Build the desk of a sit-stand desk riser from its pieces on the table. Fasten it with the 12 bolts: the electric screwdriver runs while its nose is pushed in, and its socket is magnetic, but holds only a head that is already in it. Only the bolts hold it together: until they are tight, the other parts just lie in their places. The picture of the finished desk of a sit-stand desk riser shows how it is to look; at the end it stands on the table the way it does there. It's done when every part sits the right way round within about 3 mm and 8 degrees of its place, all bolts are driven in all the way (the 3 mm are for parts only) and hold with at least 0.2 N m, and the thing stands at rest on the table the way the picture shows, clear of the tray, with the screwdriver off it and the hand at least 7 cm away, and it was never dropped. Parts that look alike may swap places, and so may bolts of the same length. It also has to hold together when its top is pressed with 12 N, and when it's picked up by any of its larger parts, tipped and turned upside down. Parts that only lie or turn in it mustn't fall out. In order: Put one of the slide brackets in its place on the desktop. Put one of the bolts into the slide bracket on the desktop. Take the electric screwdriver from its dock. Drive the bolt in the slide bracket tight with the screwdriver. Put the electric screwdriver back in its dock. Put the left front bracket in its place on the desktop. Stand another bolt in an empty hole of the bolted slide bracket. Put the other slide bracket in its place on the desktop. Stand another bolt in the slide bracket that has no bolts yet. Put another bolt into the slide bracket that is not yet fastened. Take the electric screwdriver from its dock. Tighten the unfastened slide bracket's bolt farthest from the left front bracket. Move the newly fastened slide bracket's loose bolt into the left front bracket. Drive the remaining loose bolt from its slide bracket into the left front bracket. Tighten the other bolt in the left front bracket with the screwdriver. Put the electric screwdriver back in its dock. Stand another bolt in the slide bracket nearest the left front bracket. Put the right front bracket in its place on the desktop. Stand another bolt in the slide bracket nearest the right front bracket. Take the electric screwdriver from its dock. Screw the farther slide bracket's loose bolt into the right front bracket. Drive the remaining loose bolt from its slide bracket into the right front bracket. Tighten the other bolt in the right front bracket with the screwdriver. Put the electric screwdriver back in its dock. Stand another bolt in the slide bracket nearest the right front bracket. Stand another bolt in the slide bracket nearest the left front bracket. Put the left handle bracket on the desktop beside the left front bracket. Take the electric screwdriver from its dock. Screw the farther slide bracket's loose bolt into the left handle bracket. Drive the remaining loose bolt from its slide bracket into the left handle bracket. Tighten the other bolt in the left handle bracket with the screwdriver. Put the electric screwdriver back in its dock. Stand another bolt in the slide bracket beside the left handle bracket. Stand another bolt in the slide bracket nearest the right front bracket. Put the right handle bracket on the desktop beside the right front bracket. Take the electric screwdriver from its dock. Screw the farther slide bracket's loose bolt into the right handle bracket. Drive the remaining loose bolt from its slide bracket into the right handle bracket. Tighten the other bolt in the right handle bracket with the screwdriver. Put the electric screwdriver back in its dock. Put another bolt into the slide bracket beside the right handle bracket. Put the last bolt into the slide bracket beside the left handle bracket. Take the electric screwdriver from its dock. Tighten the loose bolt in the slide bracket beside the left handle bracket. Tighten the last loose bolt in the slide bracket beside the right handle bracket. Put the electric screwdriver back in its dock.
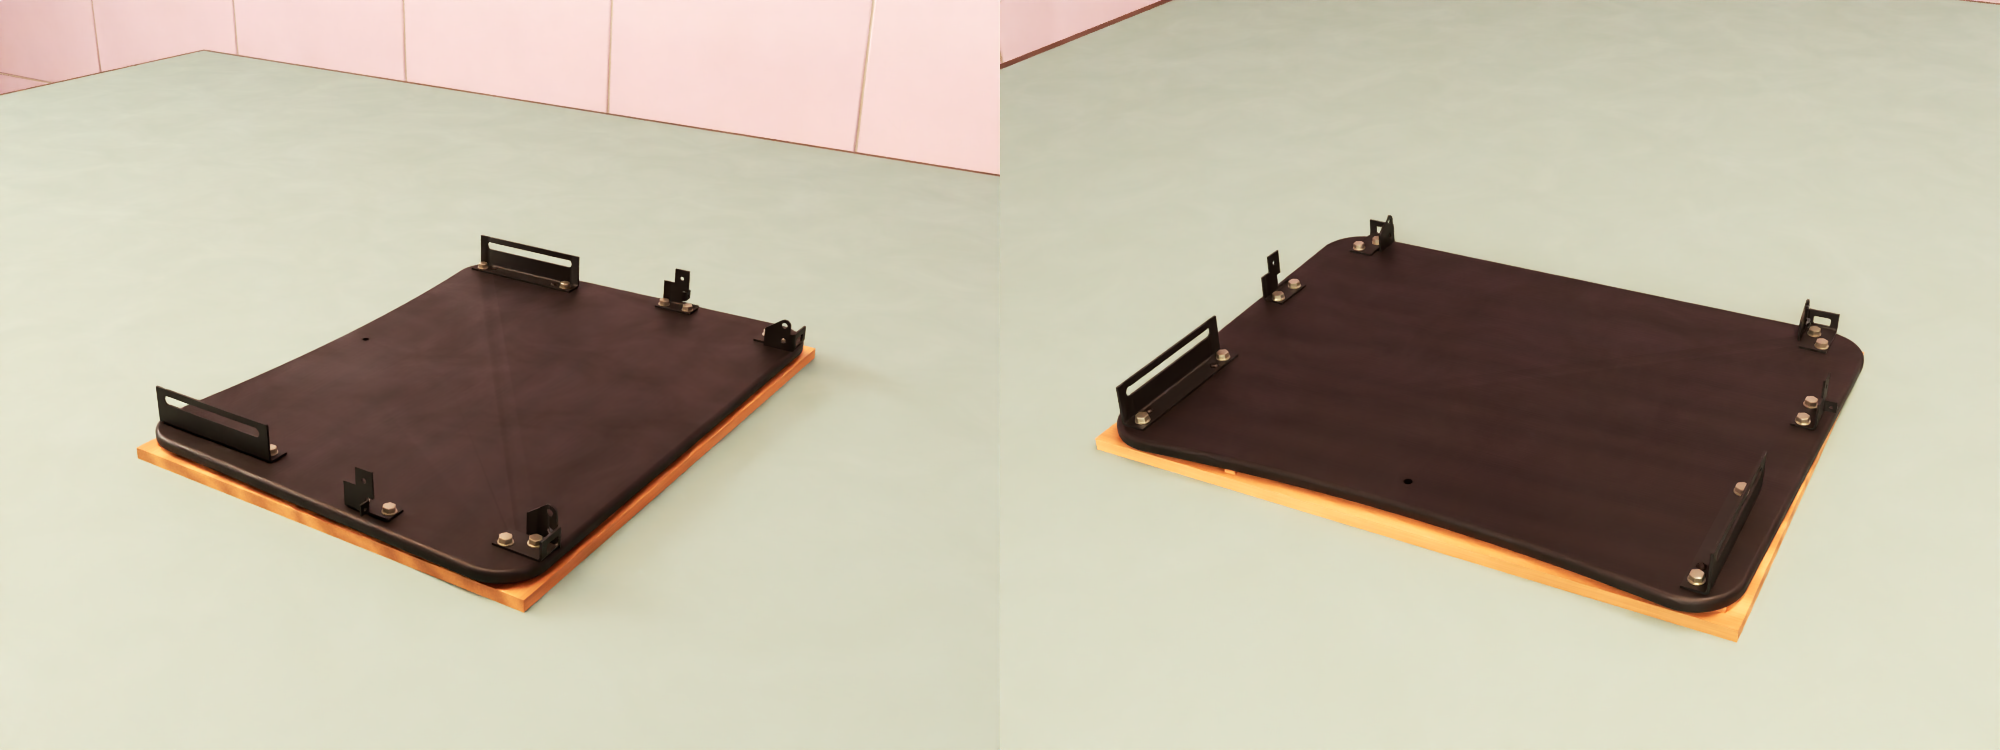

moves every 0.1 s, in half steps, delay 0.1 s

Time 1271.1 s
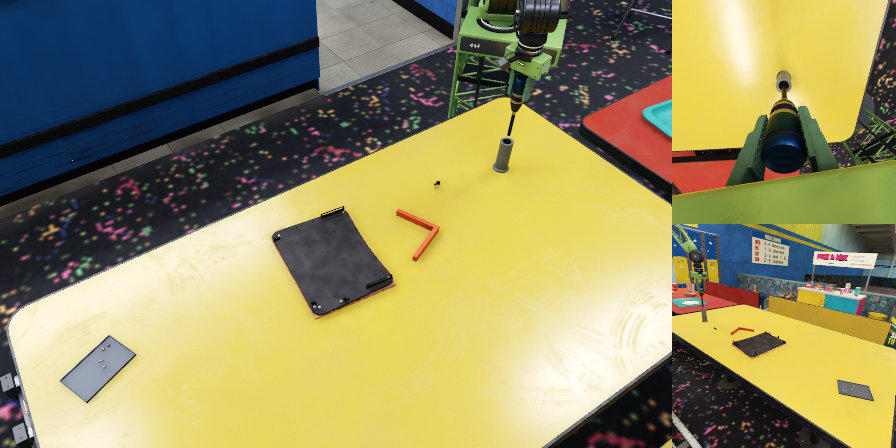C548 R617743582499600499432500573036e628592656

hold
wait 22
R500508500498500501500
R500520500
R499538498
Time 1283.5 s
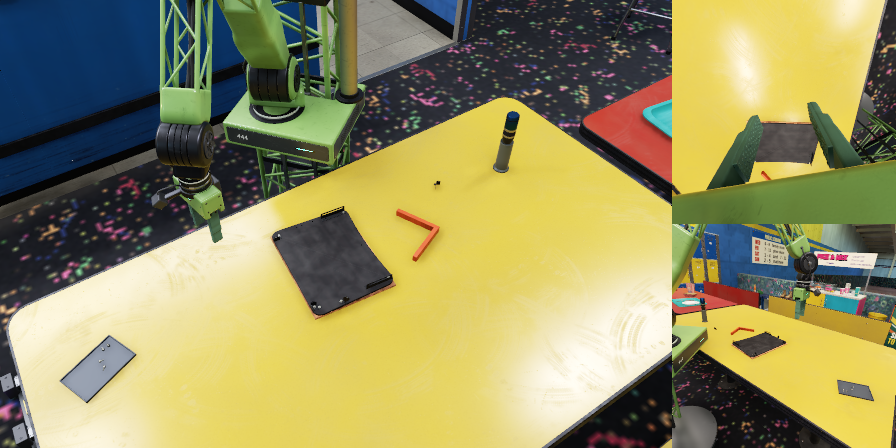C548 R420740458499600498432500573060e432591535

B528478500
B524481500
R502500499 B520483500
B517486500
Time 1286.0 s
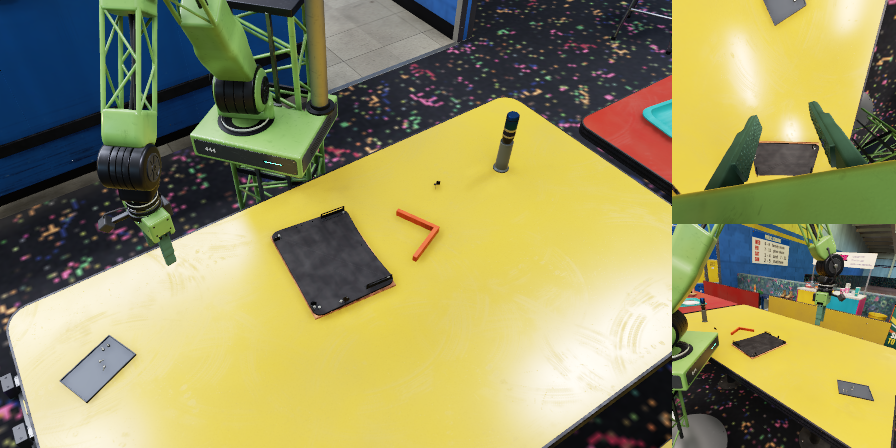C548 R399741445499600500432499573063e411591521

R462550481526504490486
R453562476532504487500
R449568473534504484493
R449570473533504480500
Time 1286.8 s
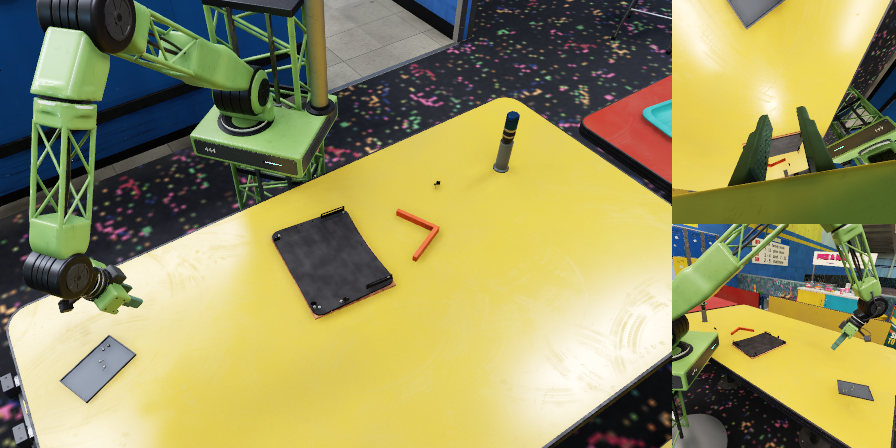C548 R379767434524588542433484572028e388623484

R454572473524504471500
R451570472521502470500
R450564471521502470500
R450564469518504469500
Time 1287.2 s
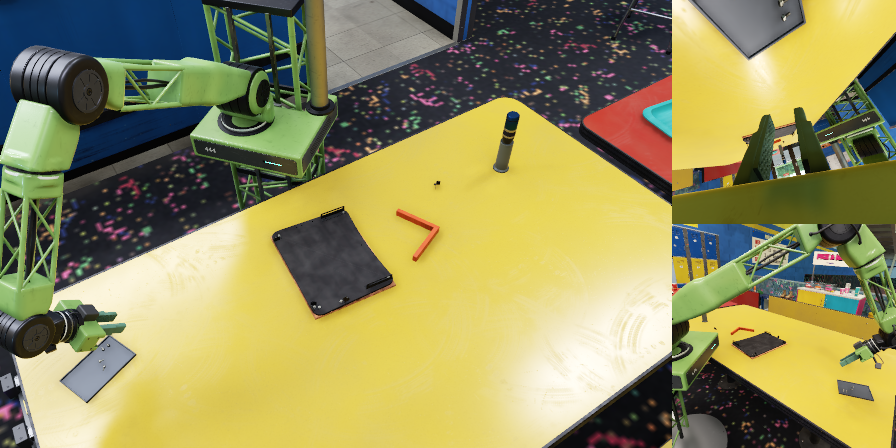C548 R368781428543572555431487571026e371648468

R450566471516504468500
R454562473512502470500
R458556473509502472500
R468540480507502477500
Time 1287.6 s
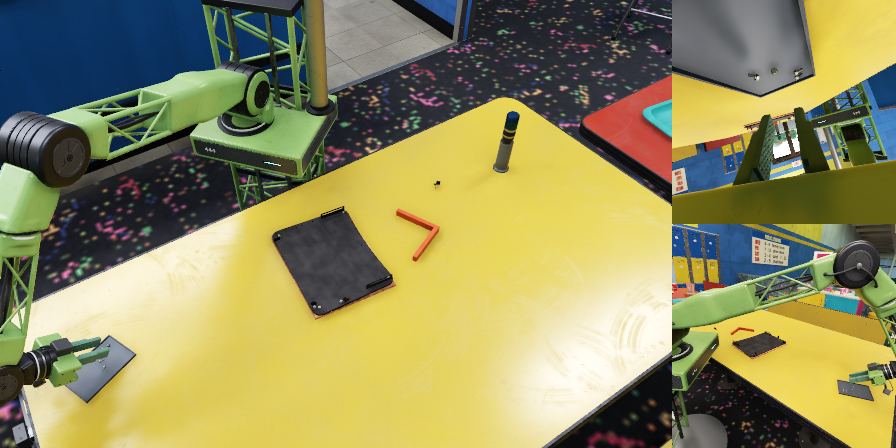C548 R357795421559554561430495571026e356677458

R478530486504500485500
R490516494503500492500
R495506498
hold
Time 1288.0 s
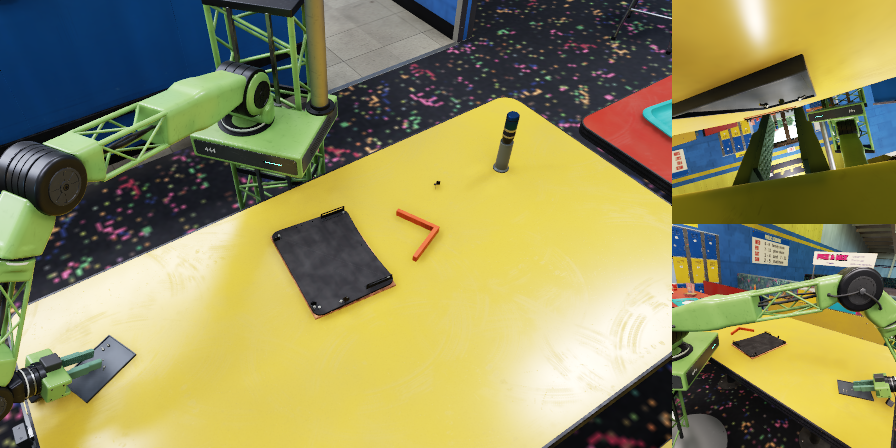C548 R353800419564545562430500572026e350692454

hold
hold
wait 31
R501500502500500500484
R501504502500498500500
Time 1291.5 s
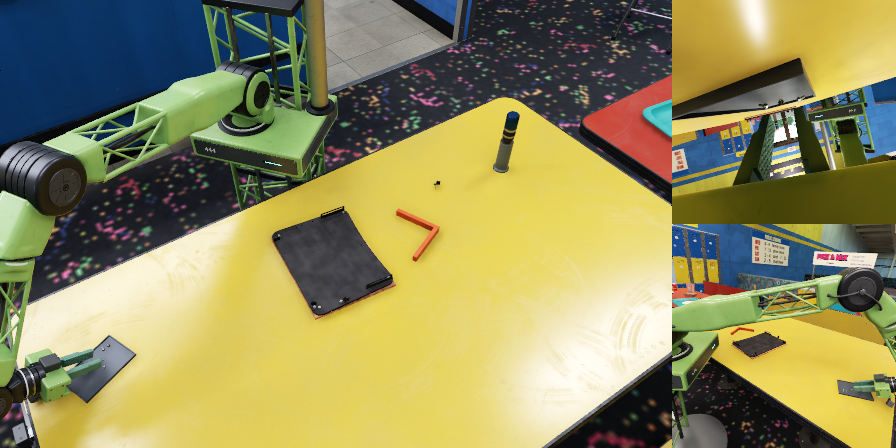C548 R353800419564545562430500572026e350692454

R501506502
R502508504
R502506504
R502506504500498500500
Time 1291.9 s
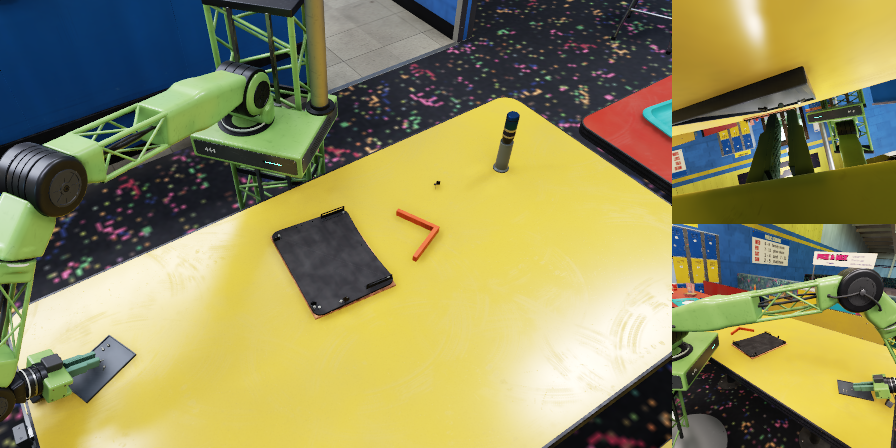C548 R353801420563545563430500571010e350693454

R502508504
R502508504
R502508504
R502506504
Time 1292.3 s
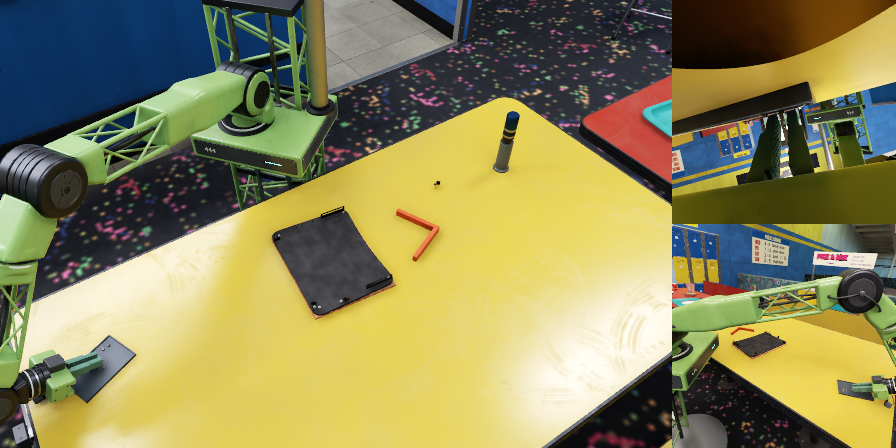C548 R354803420563545563429500571010e350693454

R501504502
R501504502
hold
R500502500
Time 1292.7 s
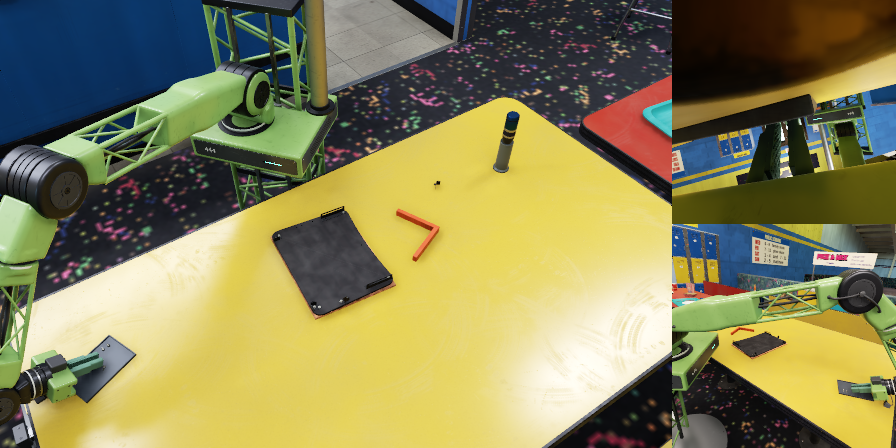C548 R354804421563545563429500571010e350694454

R500504500
R503504501
R500500500
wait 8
R500500500500500500490
hold
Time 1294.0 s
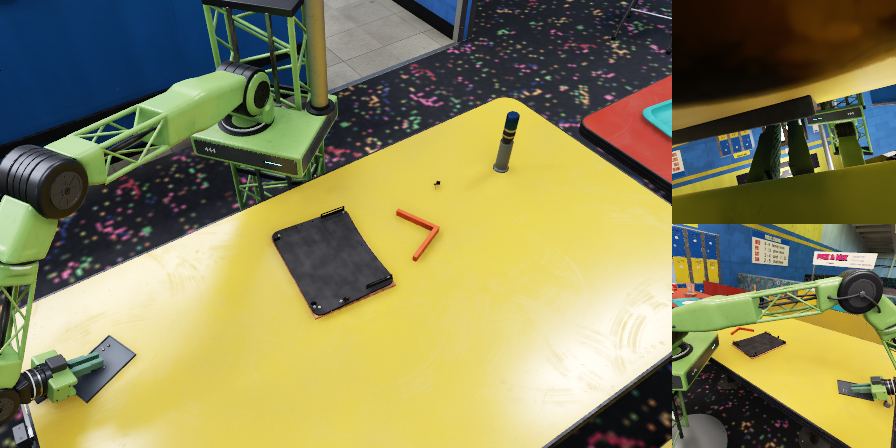C548 R354804421563545563429500571010e350694454

hold
hold
hold
hold
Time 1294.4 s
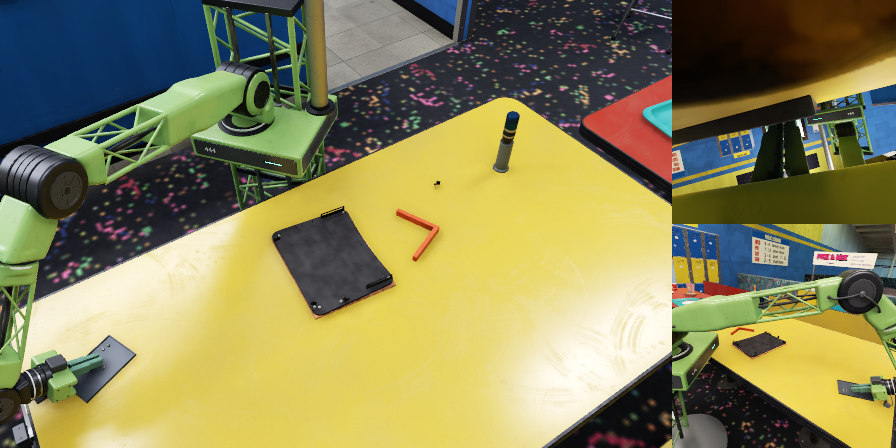C548 R354804421563545563429500571005e350694454

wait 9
R500490500
R500476500
R502454499
R502438499
R500434500
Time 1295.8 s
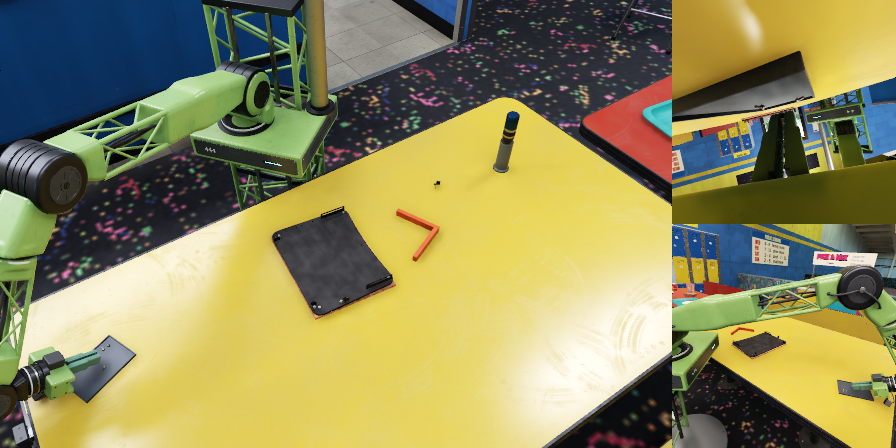C548 R354799421563545563429500571005e351690455

R499440503
R498454501
R500466500
R499482498
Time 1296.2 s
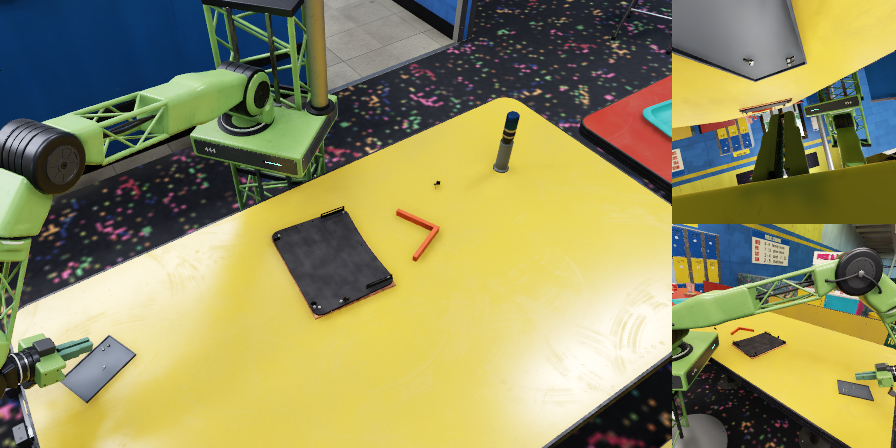C548 R354786421563546563429500571005e352680458

hold
R500500500
hold
hold
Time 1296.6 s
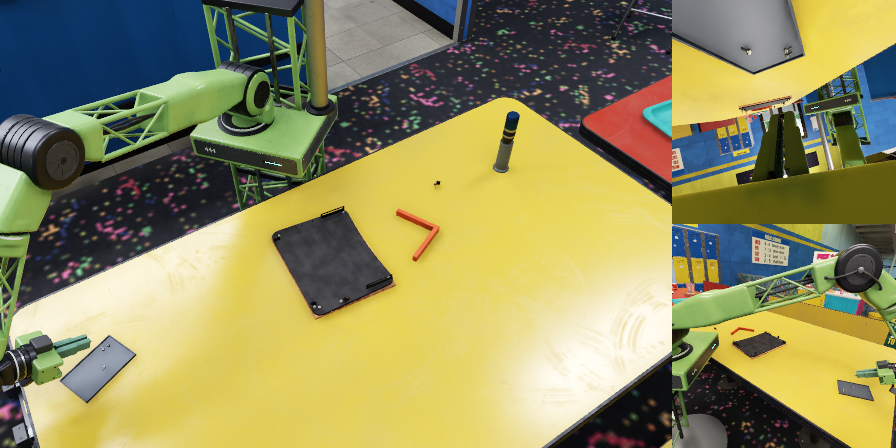C548 R354784421563545563429500571005e352679458

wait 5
B498501500
B494505500
B488510500
B481515500
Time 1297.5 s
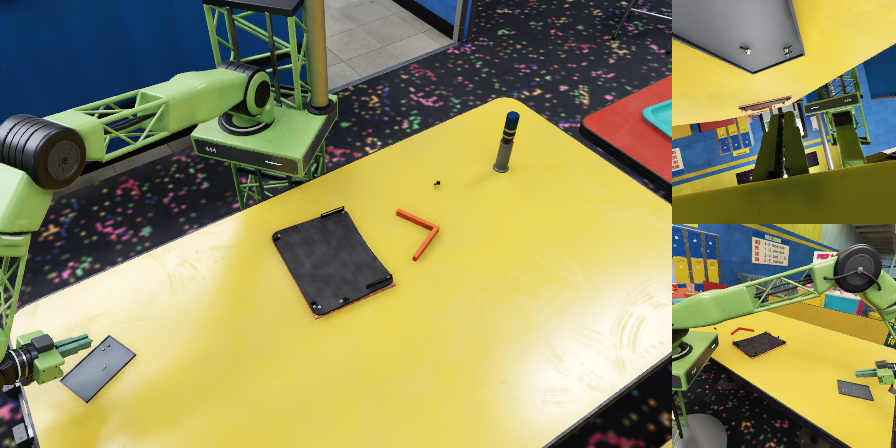C548 R355784422563545563429500571005e353679459

B475519500
B470523500
B466528500
B462531500
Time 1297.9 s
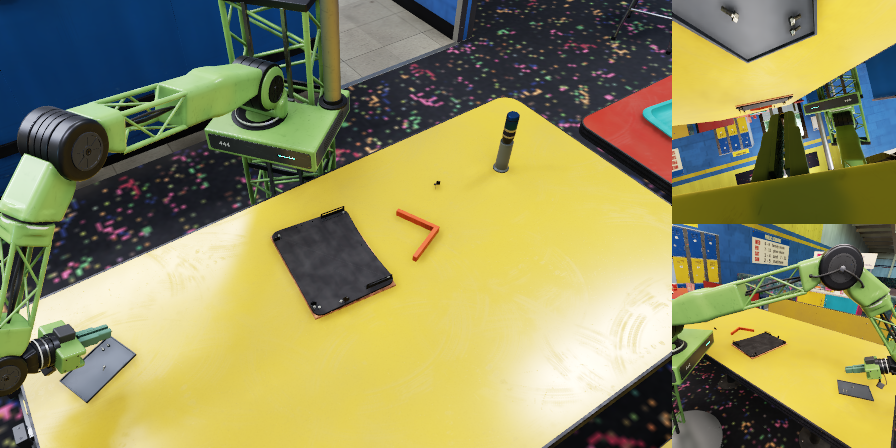C548 R366784428563545563429500571005e364679466

B457534500
B454537500
B450540500
B448541500
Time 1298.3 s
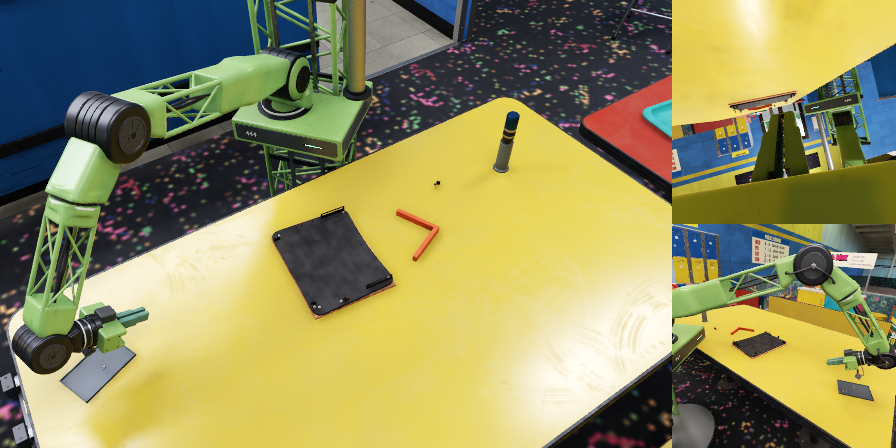C548 R386784441563545563429500571005e384679478

B446543499
B445544500
B444545500
B443545500
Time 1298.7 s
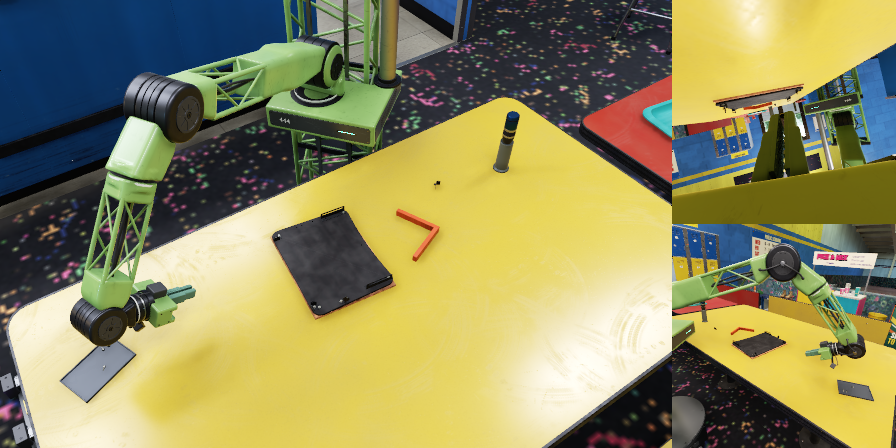C548 R411784457563545563429500571005e409679494

B444544500
B446544500
B447542500
B449540500
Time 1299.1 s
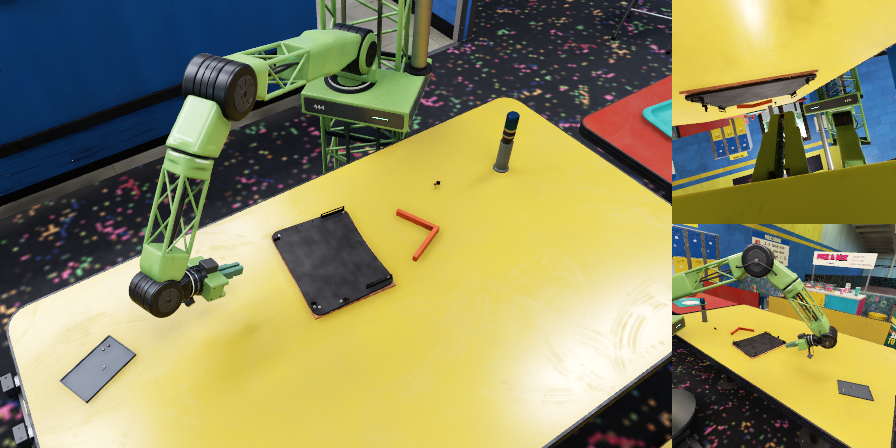C548 R437784473563545563429500571005e435679510

B453538499
B456535500
B460531500
B465528500
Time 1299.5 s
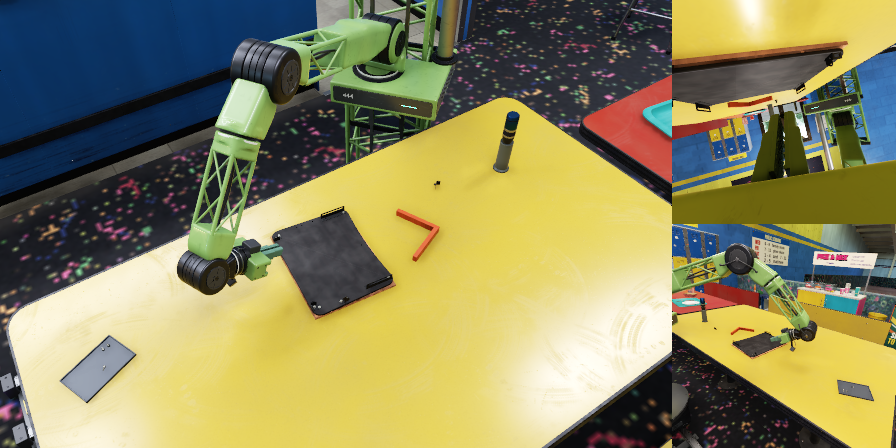C548 R460784487563545563429500571005e458679525

B470525500
B474520500
B479516500
B486512500
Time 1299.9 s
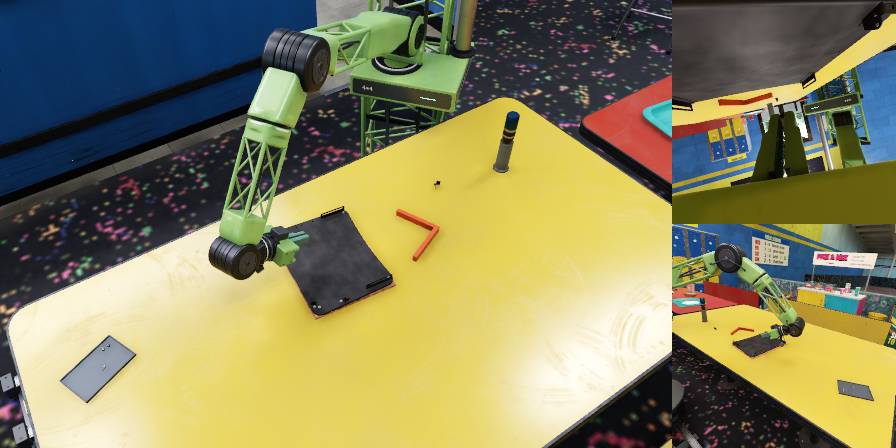C548 R475784497563545563429500571005e473679534

B492506500
hold
hold
hold
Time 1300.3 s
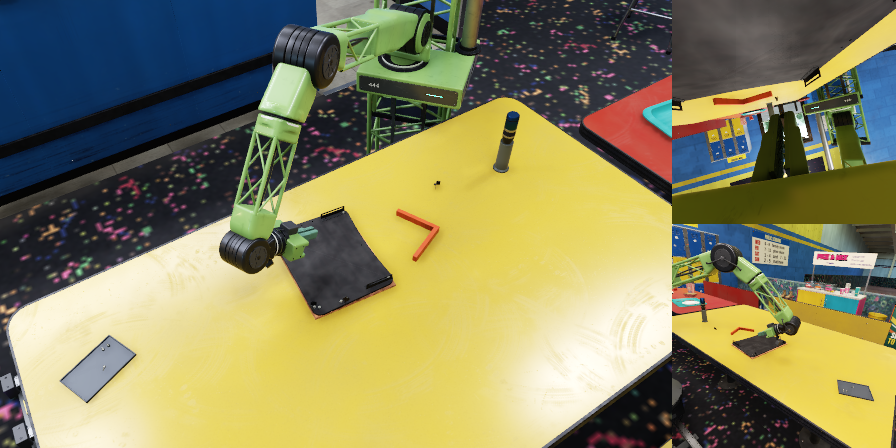C548 R479784500563545563429500571005e477679537

hold
hold
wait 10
R505500496494498501500
R509498491487496502500
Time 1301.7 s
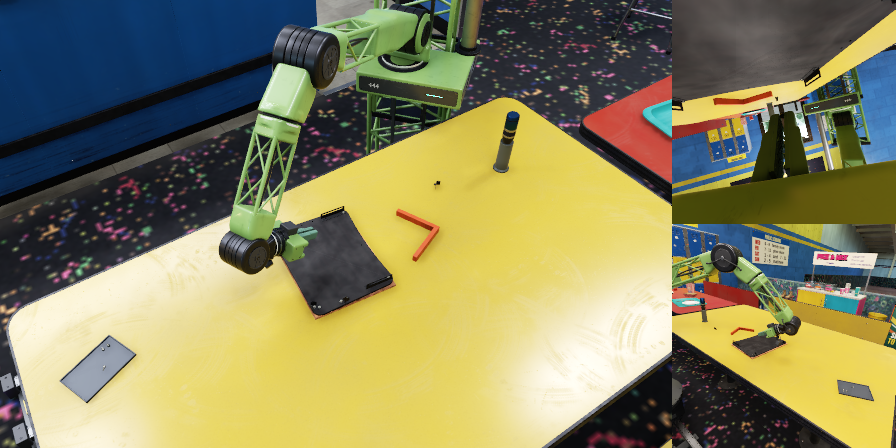C548 R479784499563545563429500571005e477679537

R515498489479494503500
R517500485473490504500
R522498481467488505500
R523498478464486504500
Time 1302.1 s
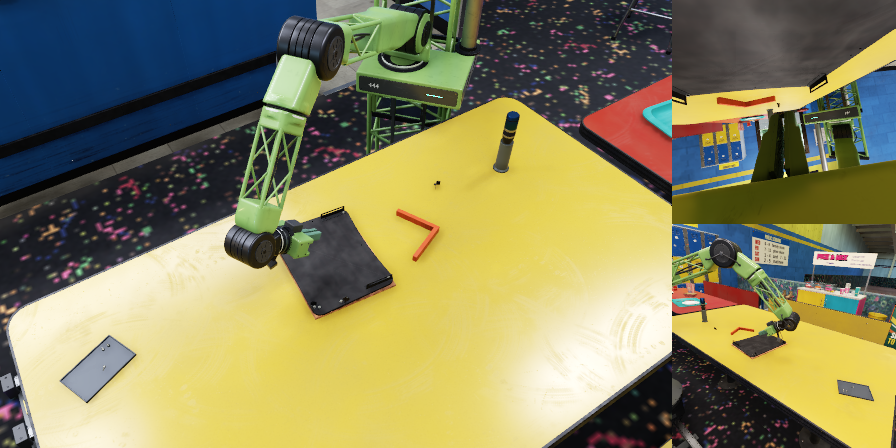C548 R481784497559555559426509566005e481673538

R523500478464484504500
R522504476465484506500
R522504476466484507500
R523504478468482507500
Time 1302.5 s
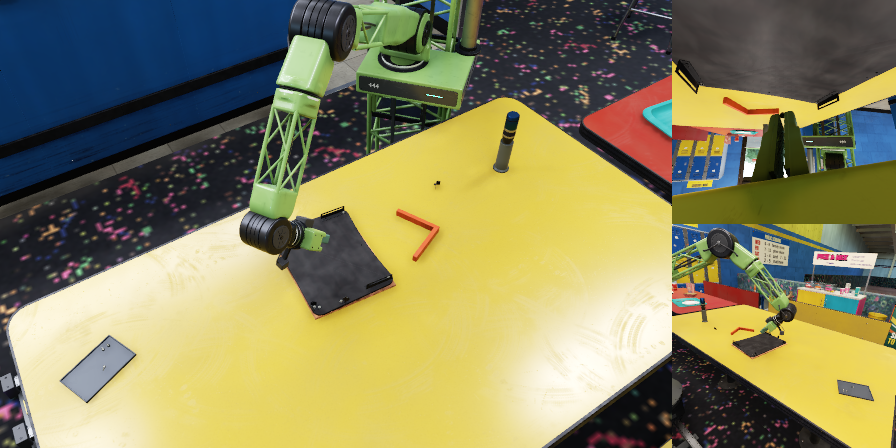C548 R486784492551571549418522553005e488663540

R523504478468480507500
R523504478468480507500
R522504476468478507500
R522508476469478506500
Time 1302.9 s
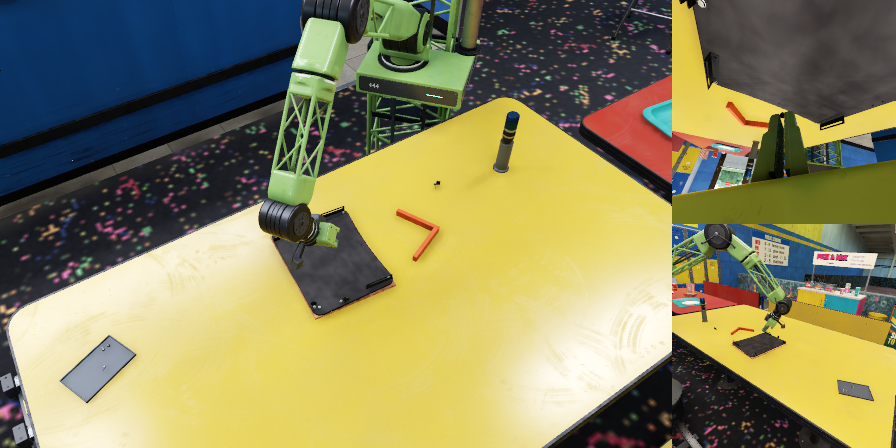C548 R491785488541583537411529535005e495654543

R525510477470478508500
R525508477471476509500
R524508475471474509500
R523510474473474508500
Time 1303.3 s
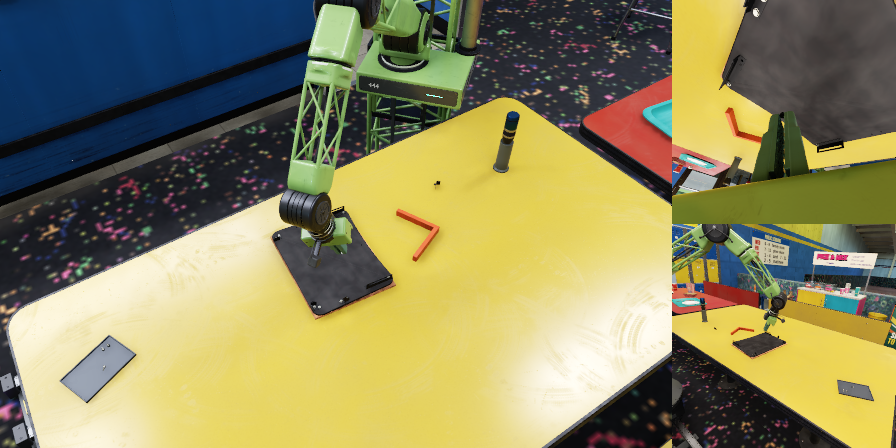C548 R496787483531592523405529512005e503647545

R525510474473476508500
R526514476474474510500
R525514477474474510500
R525514477475474512500
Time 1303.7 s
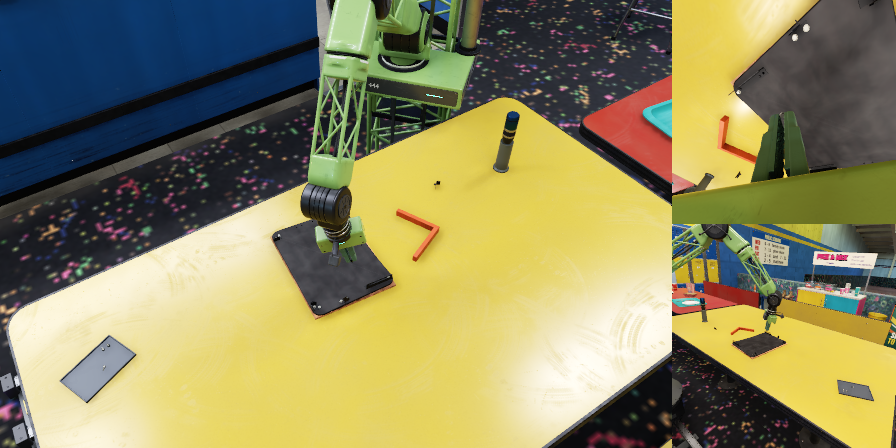C548 R501790477521597510403522488005e510643545

R522514476475472512500
R525514474477472511500
R523516478481476511500
R517518481483480510500
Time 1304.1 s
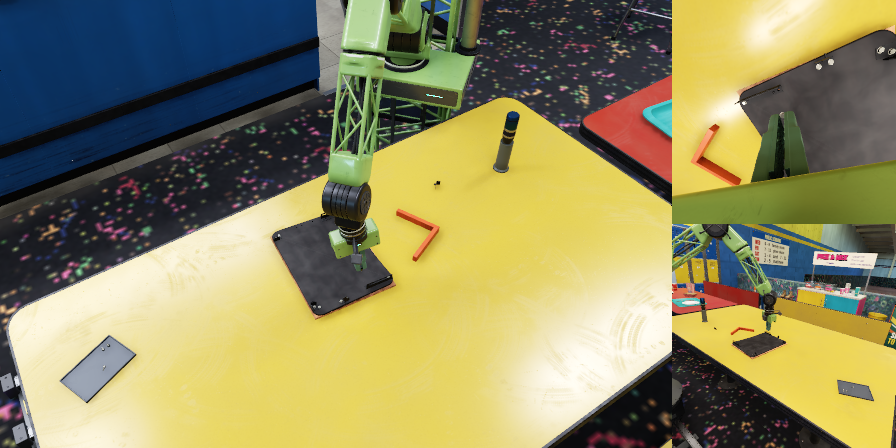C548 R507793472513599495407510465005e516641545

R514520487488484508500
R507520492494490505500
R503514496496496502500
hold
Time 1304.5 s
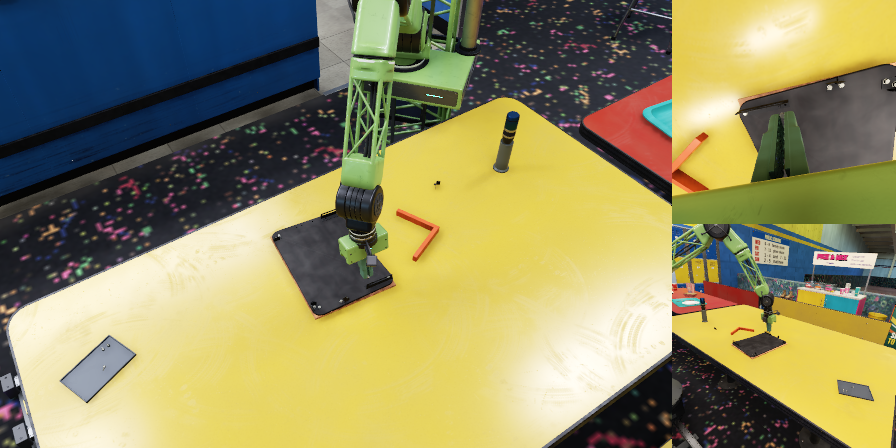C548 R510797469507599487412501453005e519642544

hold
R500500500
hold
hold
hold
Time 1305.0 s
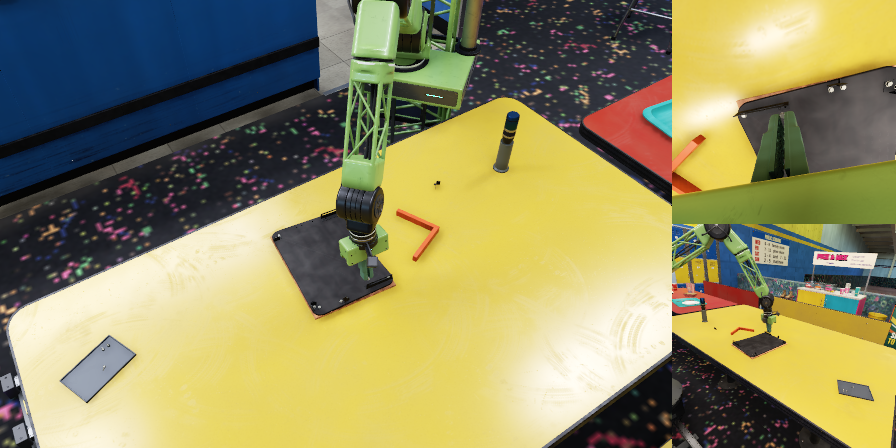C548 R510798469508599487412500453005e519642544

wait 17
R499504498
R497510499500502500500
R496512497
R496510497
R499510498
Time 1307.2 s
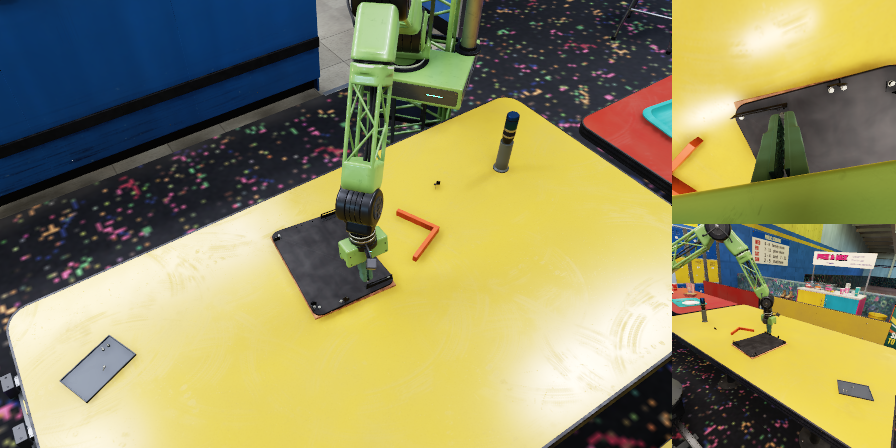C548 R509800468508599487411501454005e519644543

R500510500
R500510500
R500512500
R500512500
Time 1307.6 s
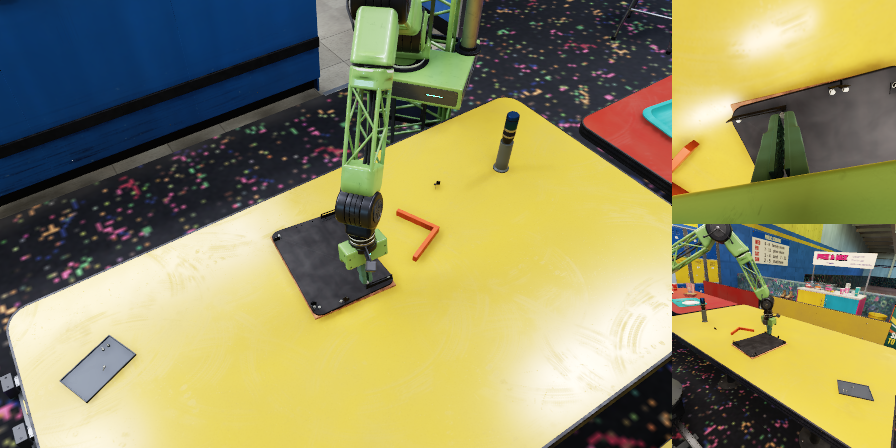C548 R509802468507599487411500454005e519645542

R500510500
R500506500
hold
R503500501
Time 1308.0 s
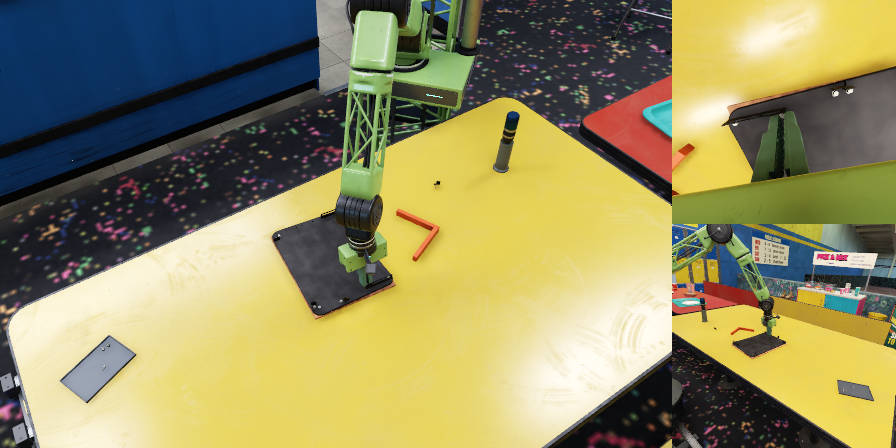C548 R509804468507599487411501454005e518647541

hold
R501500502
hold
R497500499
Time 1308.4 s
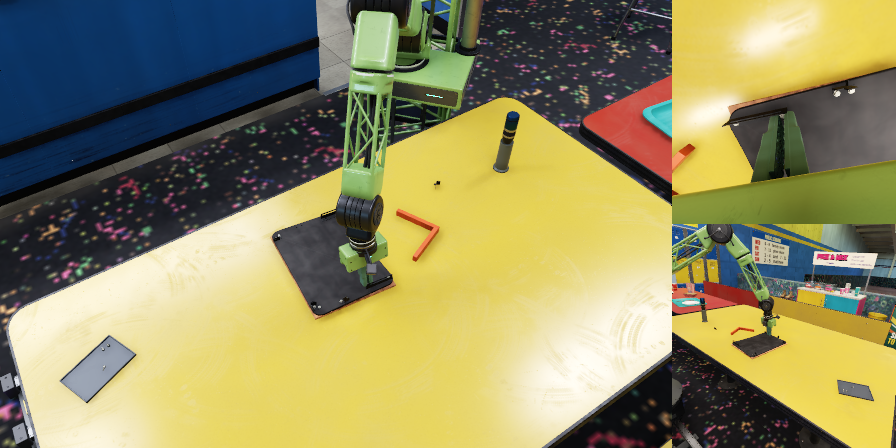C548 R509804468507599487411500454005e519646541

hold
R499502498
hold
R501500497
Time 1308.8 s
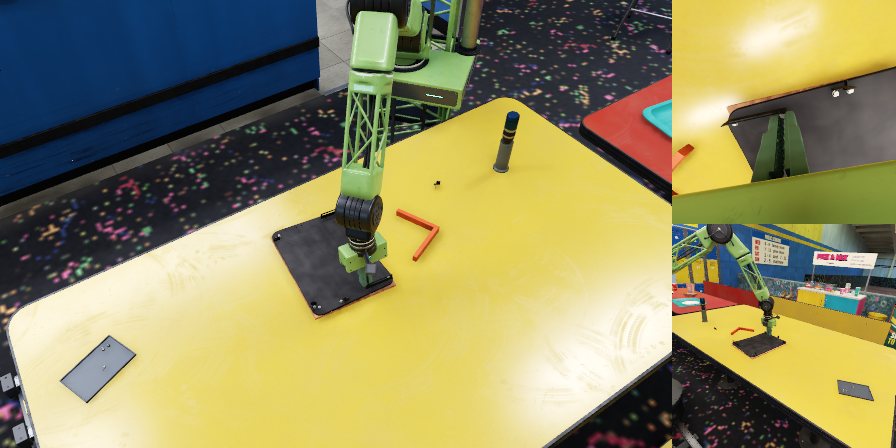C548 R509804468508599487411501454005e518647541

R502500499
hold
R501502502
hold
R498504501
hold
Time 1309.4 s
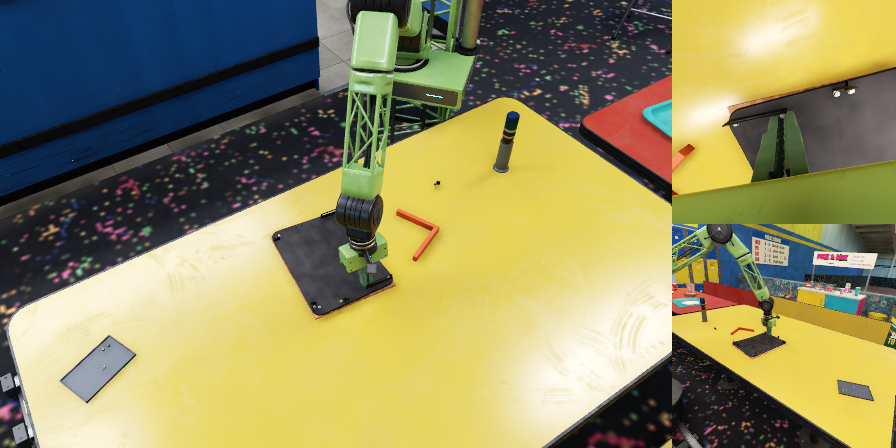C548 R509804468507599487411500454005e519647541

hold
hold
R499502498
R502502499
hold
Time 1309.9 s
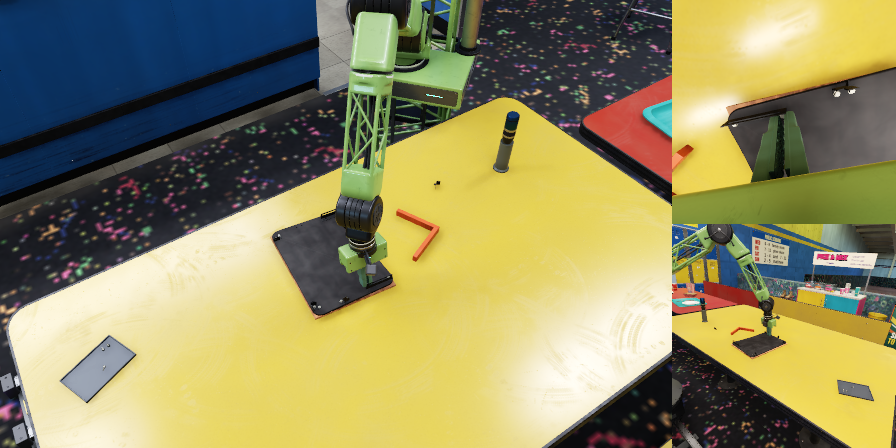C548 R509805468508599487411501454005e518647540

hold
R500502500
hold
R500502500
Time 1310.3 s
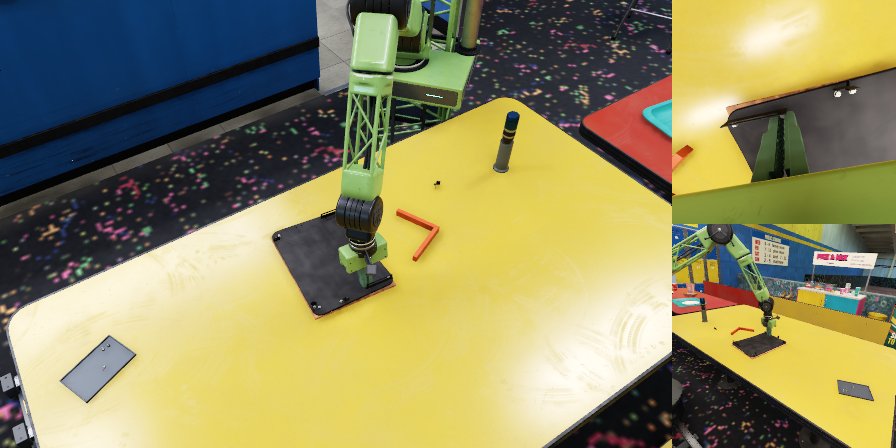C548 R509805468507599487411500454005e519647540

R500502500
R499502498
R499502498
hold
R502504499
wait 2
R501506502
hold
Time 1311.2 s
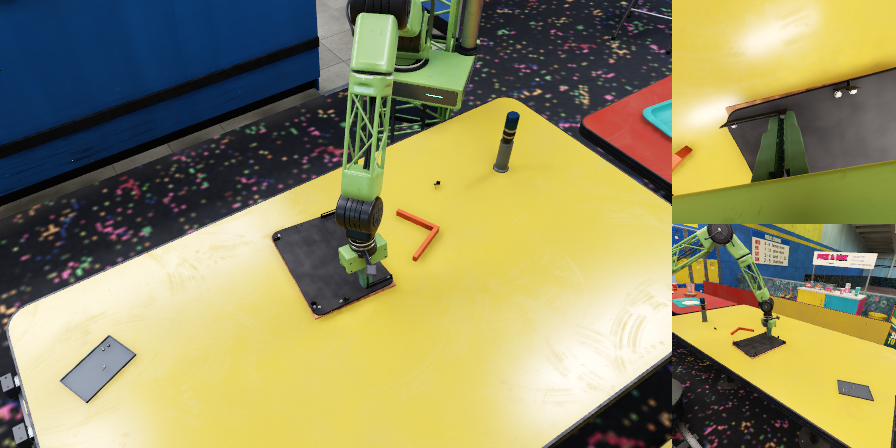C548 R509805468507599487411500454005e518647540

R500500500
R502502499
hold
hold
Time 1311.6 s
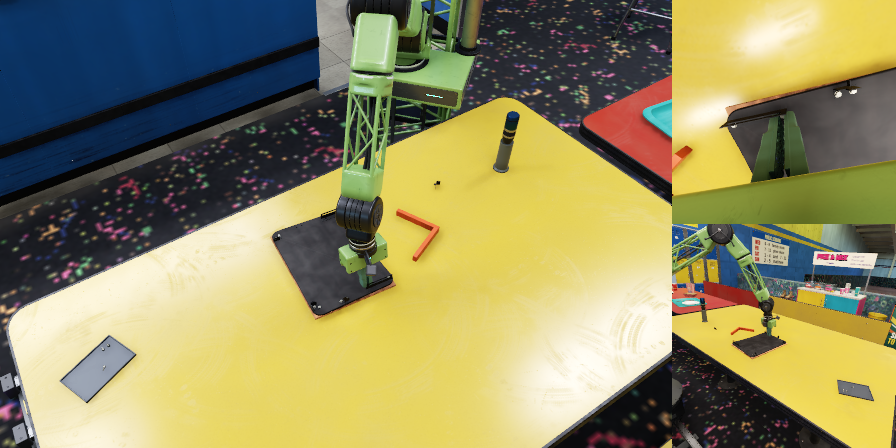C548 R509805468507599487411500454005e519647540

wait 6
R503502501
R500502500
R500500500
hold
R500500500
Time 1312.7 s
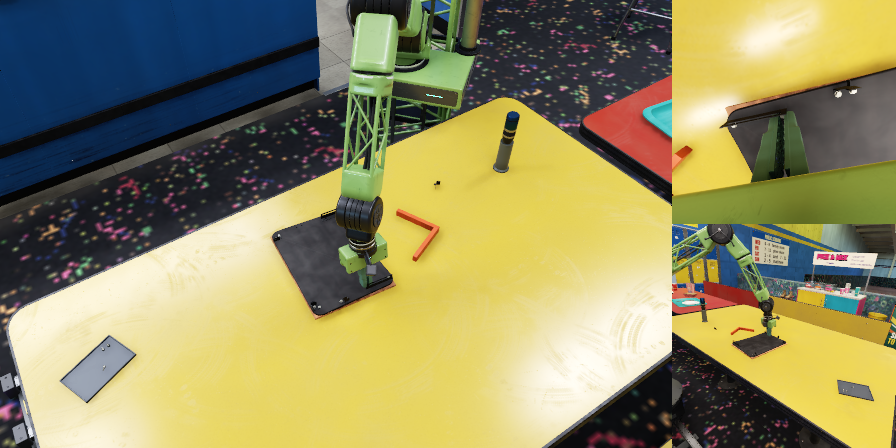C548 R509805468507599487411500454005e519647540

hold
R500500500500500500514
R500500500500500500504
hold
hold
